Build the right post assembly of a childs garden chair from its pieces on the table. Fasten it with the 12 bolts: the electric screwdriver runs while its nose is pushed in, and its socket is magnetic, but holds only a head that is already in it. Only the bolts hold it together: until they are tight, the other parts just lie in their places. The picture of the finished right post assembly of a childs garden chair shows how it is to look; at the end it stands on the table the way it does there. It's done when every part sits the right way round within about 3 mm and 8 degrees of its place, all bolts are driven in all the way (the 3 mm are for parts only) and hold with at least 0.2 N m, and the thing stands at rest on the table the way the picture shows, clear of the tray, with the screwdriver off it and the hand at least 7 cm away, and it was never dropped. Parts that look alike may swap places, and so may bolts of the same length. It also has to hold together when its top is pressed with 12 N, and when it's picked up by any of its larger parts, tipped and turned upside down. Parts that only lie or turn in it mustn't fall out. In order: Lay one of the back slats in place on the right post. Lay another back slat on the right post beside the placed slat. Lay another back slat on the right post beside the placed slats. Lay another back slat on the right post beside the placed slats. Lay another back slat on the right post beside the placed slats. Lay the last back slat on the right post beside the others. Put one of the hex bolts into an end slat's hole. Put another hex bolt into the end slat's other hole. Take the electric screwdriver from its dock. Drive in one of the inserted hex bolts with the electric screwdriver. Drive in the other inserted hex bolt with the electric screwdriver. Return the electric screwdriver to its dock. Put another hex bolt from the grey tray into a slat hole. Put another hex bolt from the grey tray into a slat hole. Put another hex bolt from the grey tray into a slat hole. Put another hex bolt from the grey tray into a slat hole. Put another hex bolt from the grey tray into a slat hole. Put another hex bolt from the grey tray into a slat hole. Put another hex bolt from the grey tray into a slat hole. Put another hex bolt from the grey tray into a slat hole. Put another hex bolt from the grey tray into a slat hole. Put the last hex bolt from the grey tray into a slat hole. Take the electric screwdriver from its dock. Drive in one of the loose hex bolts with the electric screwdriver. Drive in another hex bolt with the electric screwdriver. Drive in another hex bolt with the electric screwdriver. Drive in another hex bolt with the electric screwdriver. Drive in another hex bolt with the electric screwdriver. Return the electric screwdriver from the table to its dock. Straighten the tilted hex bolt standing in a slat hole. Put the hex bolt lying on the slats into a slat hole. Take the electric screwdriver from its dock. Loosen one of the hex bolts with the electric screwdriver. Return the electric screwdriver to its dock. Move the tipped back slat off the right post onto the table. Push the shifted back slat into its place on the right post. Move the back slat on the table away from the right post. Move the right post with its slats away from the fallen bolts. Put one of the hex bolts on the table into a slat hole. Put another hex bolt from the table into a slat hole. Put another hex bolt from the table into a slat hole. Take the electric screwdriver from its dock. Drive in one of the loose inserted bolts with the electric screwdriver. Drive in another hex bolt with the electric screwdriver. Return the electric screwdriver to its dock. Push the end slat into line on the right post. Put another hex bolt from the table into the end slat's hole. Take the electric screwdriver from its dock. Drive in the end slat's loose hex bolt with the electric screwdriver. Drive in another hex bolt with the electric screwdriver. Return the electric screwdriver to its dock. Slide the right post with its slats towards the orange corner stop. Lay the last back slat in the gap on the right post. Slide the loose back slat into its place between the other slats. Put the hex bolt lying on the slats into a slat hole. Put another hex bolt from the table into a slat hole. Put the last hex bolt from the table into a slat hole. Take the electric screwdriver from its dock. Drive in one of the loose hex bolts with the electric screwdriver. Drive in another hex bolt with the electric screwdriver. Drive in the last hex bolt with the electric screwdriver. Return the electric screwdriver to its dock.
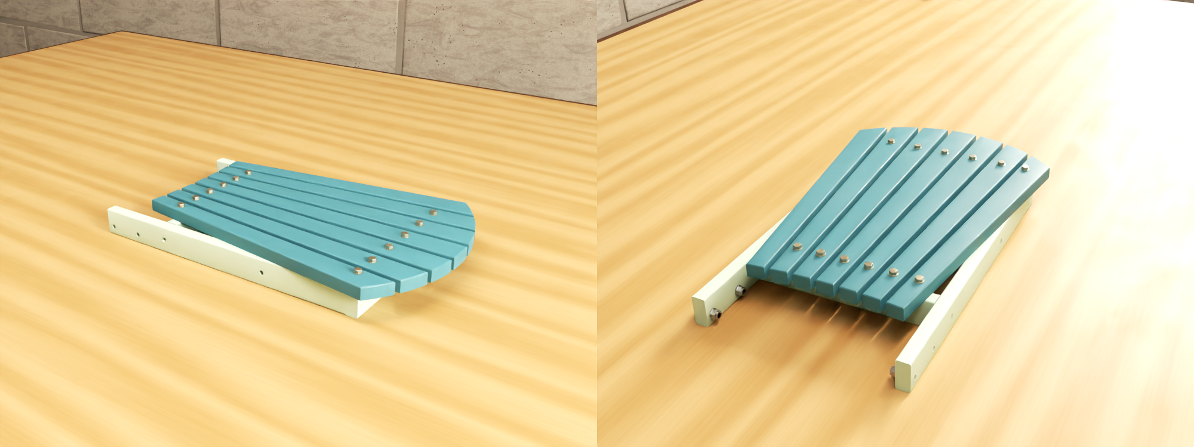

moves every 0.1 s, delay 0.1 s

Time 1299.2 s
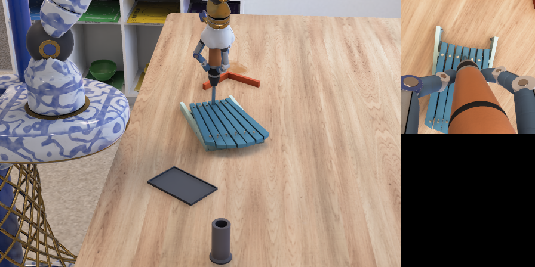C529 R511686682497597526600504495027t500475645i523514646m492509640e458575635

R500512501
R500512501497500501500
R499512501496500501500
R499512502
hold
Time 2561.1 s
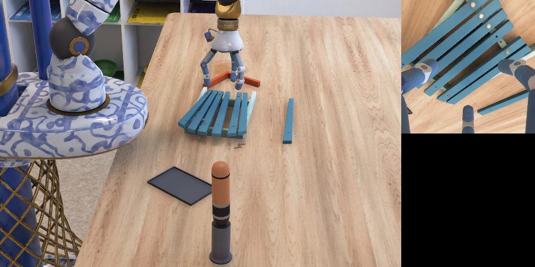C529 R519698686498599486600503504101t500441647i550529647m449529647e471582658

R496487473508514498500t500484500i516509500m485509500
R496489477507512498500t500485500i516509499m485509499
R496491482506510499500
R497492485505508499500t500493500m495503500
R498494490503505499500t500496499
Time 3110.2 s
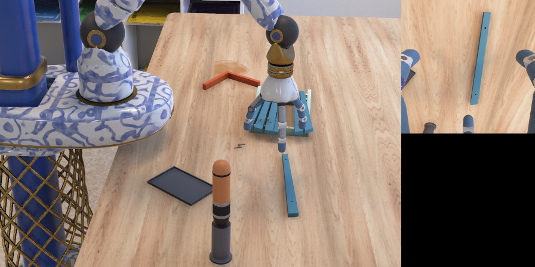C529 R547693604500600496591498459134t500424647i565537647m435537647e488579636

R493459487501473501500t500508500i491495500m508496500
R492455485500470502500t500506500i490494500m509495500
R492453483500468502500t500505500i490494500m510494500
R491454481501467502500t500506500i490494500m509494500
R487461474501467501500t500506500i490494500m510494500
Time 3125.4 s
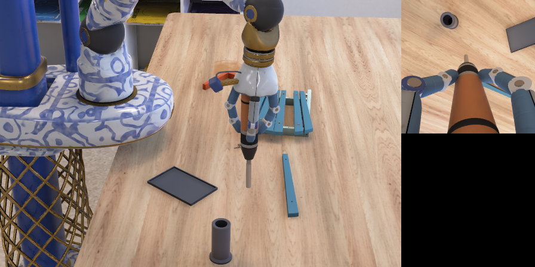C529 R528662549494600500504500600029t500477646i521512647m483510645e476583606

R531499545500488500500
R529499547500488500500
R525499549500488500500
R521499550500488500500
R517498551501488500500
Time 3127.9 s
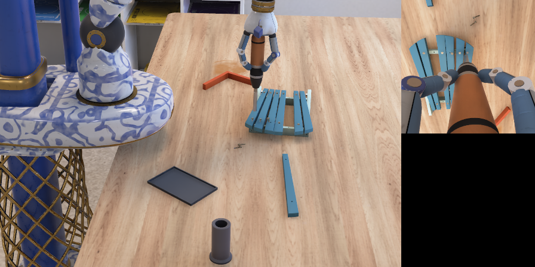C529 R538677665495600494423500564029t500477646i521512647m483510645e477572645

hold
hold
hold
Rm522485485
hold
hold
R500499500
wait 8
Ri471480480
hold
hold
Rm522485486
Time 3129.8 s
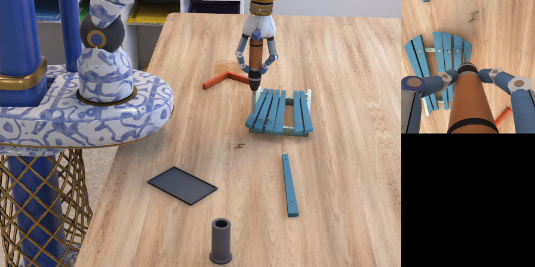C529 R537679666495600494423500564029t500477646i520512647m482510645e477572645

hold
hold
hold
hold
hold
hold
hold
hold
hold
hold
Rt501524488
Rt501524488
Rt501524488
Rt501524488
Rt501524488
Rt501524488
Rt501524488
Rt501524488
Rt501524488
Rt501524488
Rt501524488
Rt501524488
Rt501524488
Rt501524488
Rt501524488
Rt501524488
Rt501524488
hold
hold
hold
Rm521485486
Ri471480479
hold
hold
Rt501524488
Rt501524488
Rt501524488
Rt501524488
Rt501524488
Rt501524488
Rt501524488m521485487
Rt501524488
Rt501524488
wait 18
Ri472479479
hold
Rt501524488m521486487
Rt501524488
Rt501524488
R499500495t501524488
R498502491t501524488
R497503491t501524488
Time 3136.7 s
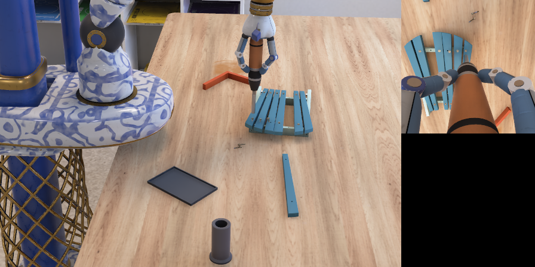C529 R537680665495600494423500564029t500477646i520512646m482510645e477572645

R498502494t501524488
Rt501524488
R500500499t501524488
R500501500t501524488
Rt501524488
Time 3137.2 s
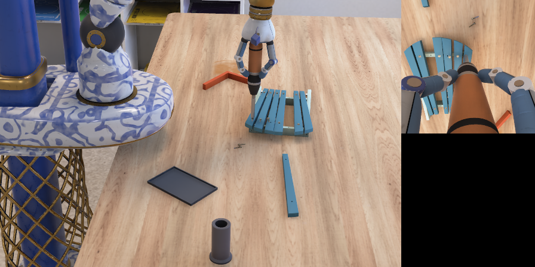C529 R537681663495600494423500564029t500477646i520512646m482510645e477572644

Rt501524488
Rt501524488
Rt501524488
Rt501524488
Rt501524488
Rt501524488
R500500500t501524488i471480479
R500502500t501524488
R500505500t501524488
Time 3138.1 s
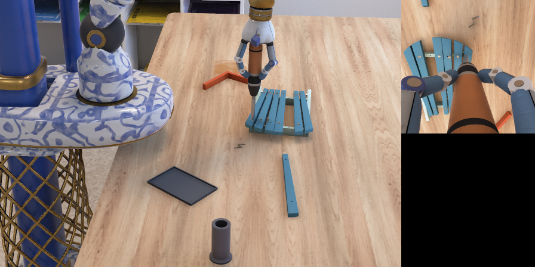C529 R537682663495600494423500564029t500477646i520512646m482510645e478572644

R500506500t501525487
R499506500i471479479
R499506500
Rt501524488
R500505499t501524488
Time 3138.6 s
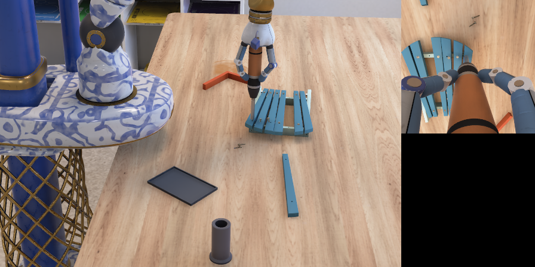C529 R537683663495600494423500564029t500477646i520512646m482510645e479573644

Rt501524488
R500506499t501524488m520485488
Rt501524488
Rt501524488
R500506500t501524488
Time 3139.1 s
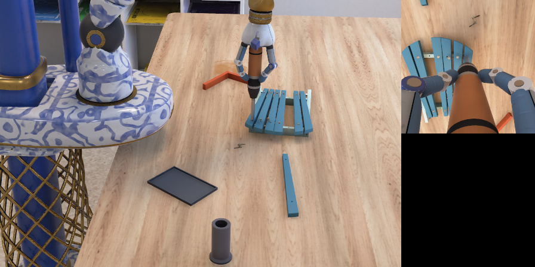C529 R537684663495600494423500564029t500477646i520512646m483510645e479573644

Rt501524488
Rt501524488
Rt501524488i471480479
Rt501524488
Rt501524488
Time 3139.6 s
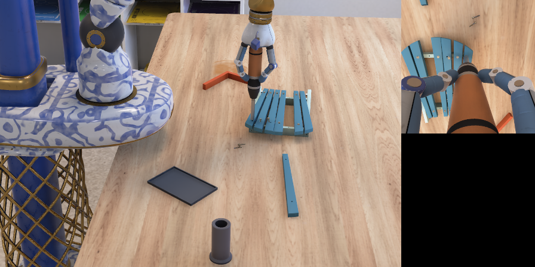C529 R537684663495600494423500564029t500477646i520512646m483510645e479573644

Rt501524488
R499507499t501524488
R499509499t501524488
R500511499t500523488i471483481m525485483
hold
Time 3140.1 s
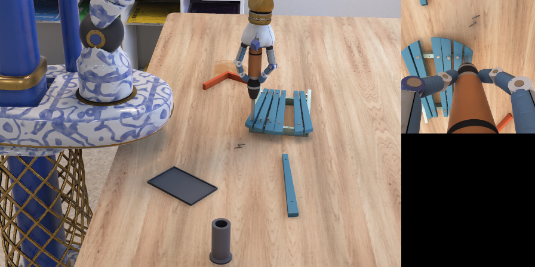C529 R537684663495600494423500564028t500477646i520512646m483510645e479573644

R500512499
Rm524485484
R499513499t500523489
hold
hold
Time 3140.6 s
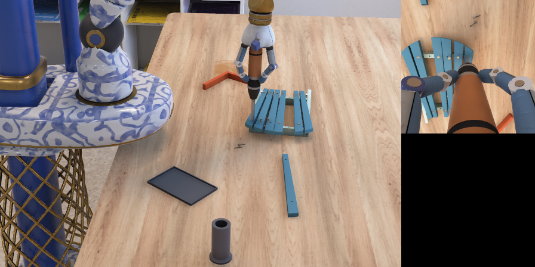C529 R537685663495600494423500564028t500477646i521512646m483511645e480573644

hold
hold
R499513499
hold
hold
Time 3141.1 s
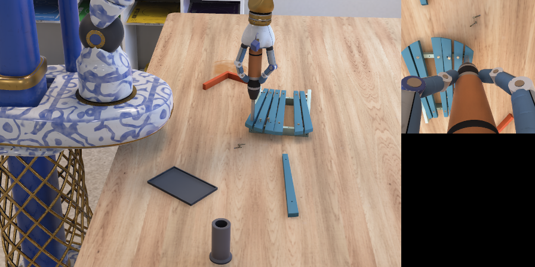C529 R537685663495600494423500564028t500477646i521512646m483511645e480573644

hold
R499513499
hold
hold
R499513499
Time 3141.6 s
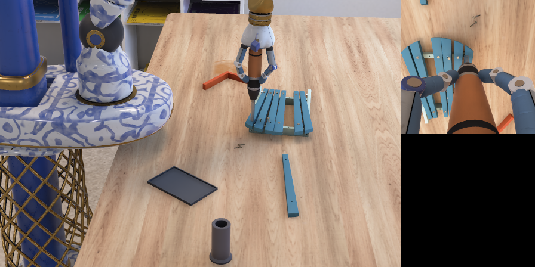C529 R537685663495600494423500564028t500477646i521512646m483511645e480573644

hold
R499513499
hold
hold
R499513499
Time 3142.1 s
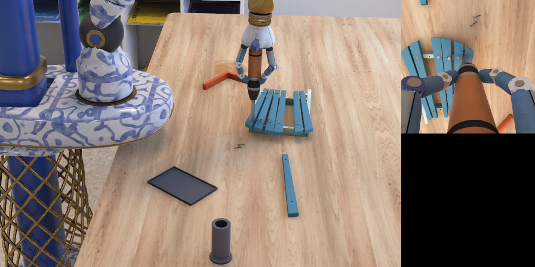C529 R537685663496600494423500564028t500477646i521512646m483511645e480573644

hold
hold
hold
Re509506491
hold
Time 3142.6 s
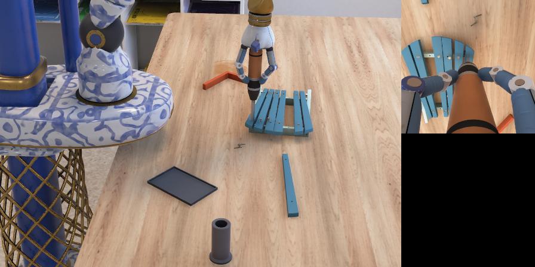C529 R537685663496600494423501563028t500477646i522511646m485512645e480573643

R499509499
R499505500
R499501500
R499498499
R499498500
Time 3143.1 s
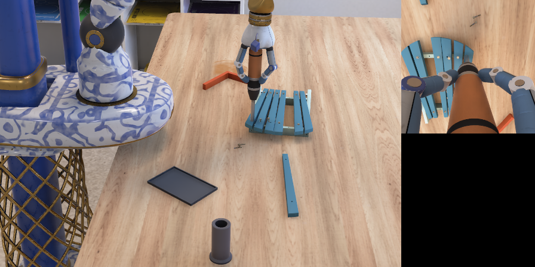C529 R537684663495600494423500564028t500477646i521512646m484511645e479573642

R499500500m524485484
hold
hold
hold
hold
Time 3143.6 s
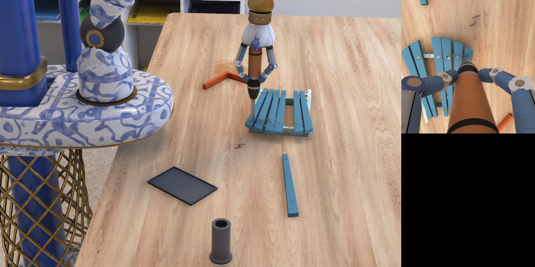C529 R537684663495600494423500564029t500477646i521512646m484511645e479573642

hold
Ri471483482
hold
hold
hold
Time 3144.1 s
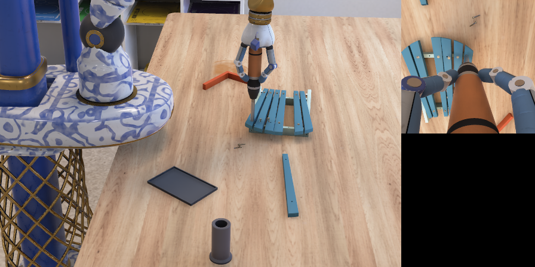C529 R537684663495600494423500564029t500477646i521511646m484511645e479573642

hold
hold
hold
hold
hold
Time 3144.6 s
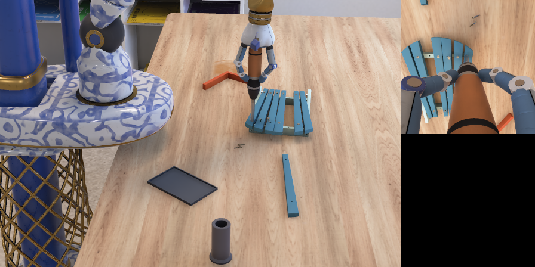C529 R537684663495600494423500564029t500477646i521511646m484511645e479573642

Rm524486484
hold
Ri471482482
hold
hold
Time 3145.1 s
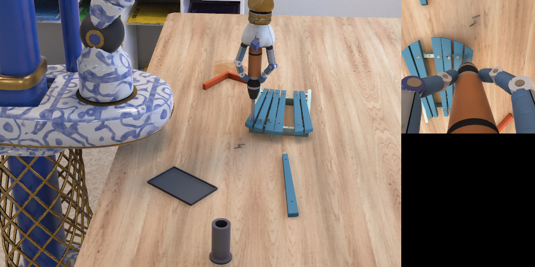C529 R537684663495600494423500564029t500477646i521511646m484511645e479573642

hold
hold
hold
hold
hold
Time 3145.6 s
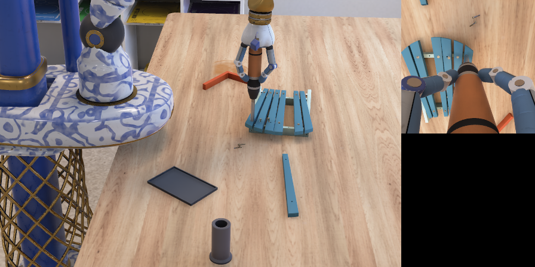C529 R537684663495600494423500564029t500477646i521511646m484511645e479573642

hold
hold
hold
hold
hold
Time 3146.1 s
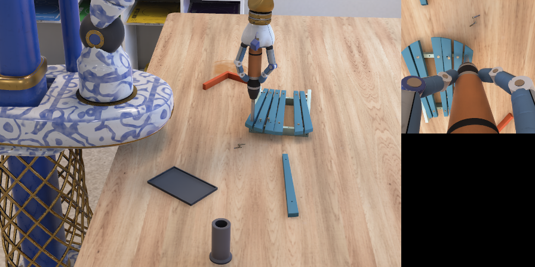C529 R537684663495600494423500564029t500477646i521511646m484511645e479573642

hold
hold
hold
Rm525486483
hold
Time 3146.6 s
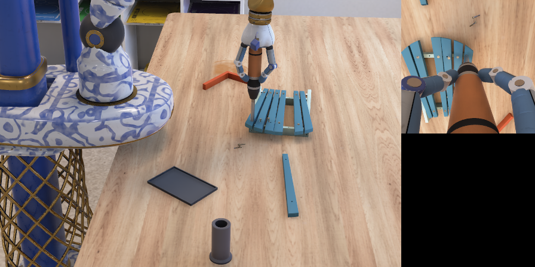C529 R537684663495600494423500564029t500477646i521511646m484511645e479573642

hold
hold
hold
hold
hold
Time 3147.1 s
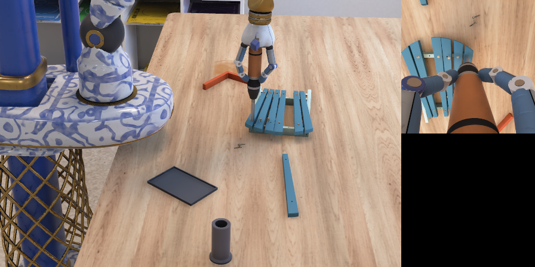C529 R537684663495600494423500564029t500477646i521511646m484511645e479573642

hold
hold
hold
hold
hold
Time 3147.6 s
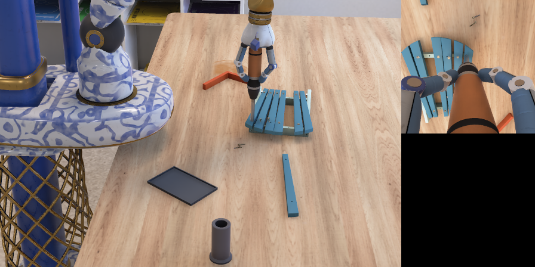C529 R537684663495600494423500564029t500477646i521511646m484511645e479573642

hold
hold
R502501500499500503500
R509501503498500509500
R516502505496500514500
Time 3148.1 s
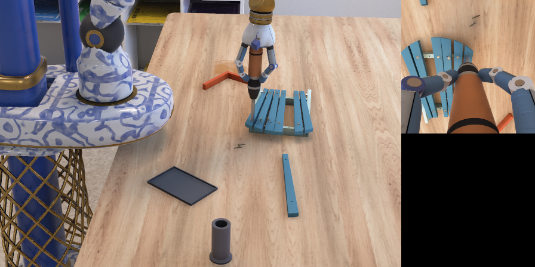C529 R538684664491599493423498564029t500477646i521511646m484511645e483575643

R519503506495500515500
R519504506495500515500
R518505506495500515500
R516504505496500513500
R508501503497500508500
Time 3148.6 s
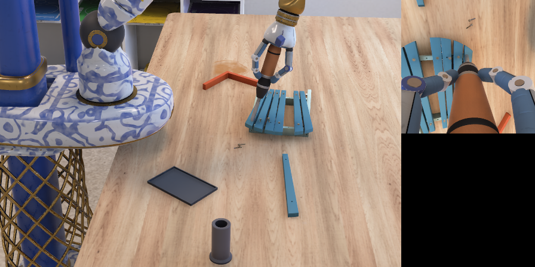C529 R547686667467593484425485565029t500477646i522511647m484512645e502590647

R502497501
R499493500
R497490499501500498500
R493487497503500492500i471482481
R489485495504500488500
